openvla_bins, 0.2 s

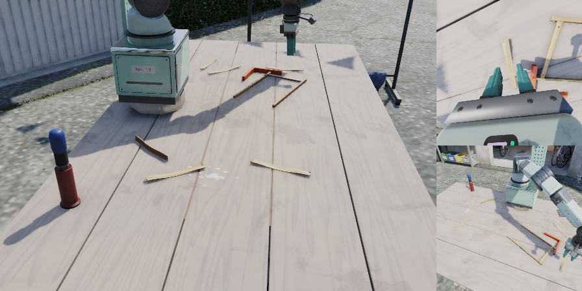R 310 -400 1858, 6 89 45, -29 45 -85, 32. Camera 634, 0 -88 -48

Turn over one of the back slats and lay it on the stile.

111 127 135 117 138 110 80
